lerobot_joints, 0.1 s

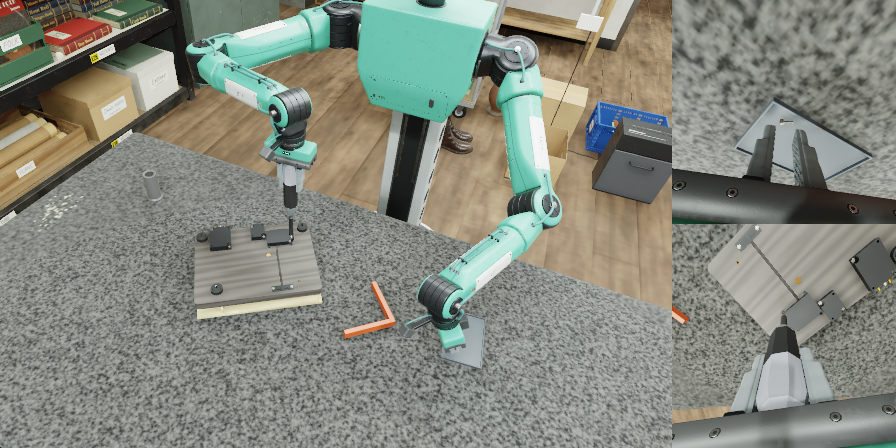R joints 83 37 -79 104 86 -97 61, 574 -147 1023, 0 0 -100, 9 -100 0, 32. L joints 52 26 -52 63 41 -106 145, 673 330 791, -19 29 -94, -85 -53 1, 18. Torso joints 663. Base. Camera 1359 272 1751, -67 -25 -69, -40 91 6
{"right_j1.pos": 83.1, "right_j2.pos": 36.9, "right_j3.pos": -79.4, "right_j4.pos": 103.6, "right_j5.pos": 85.7, "right_j6.pos": -97.2, "right_j7.pos": 60.9, "right_grip.pos": 29, "left_j1.pos": 52.1, "left_j2.pos": 26.1, "left_j3.pos": -52.0, "left_j4.pos": 62.6, "left_j5.pos": 40.8, "left_j6.pos": -105.8, "left_j7.pos": 145.4, "left_grip.pos": 17, "t1.pos": 662.7, "forward.pos": 0.0, "left.pos": 0.0, "turn_left.pos": 0.0}

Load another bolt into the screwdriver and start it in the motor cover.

{"right_j1.pos": 83.2, "right_j2.pos": 37.1, "right_j3.pos": -79.3, "right_j4.pos": 103.6, "right_j5.pos": 85.7, "right_j6.pos": -97.3, "right_j7.pos": 60.8, "right_grip.pos": 20, "left_j1.pos": 51.9, "left_j2.pos": 26.2, "left_j3.pos": -52.0, "left_j4.pos": 62.7, "left_j5.pos": 40.7, "left_j6.pos": -105.6, "left_j7.pos": 145.3, "left_grip.pos": 17, "t1.pos": 662.8, "forward.pos": 0.0, "left.pos": 0.1, "turn_left.pos": 0.0}
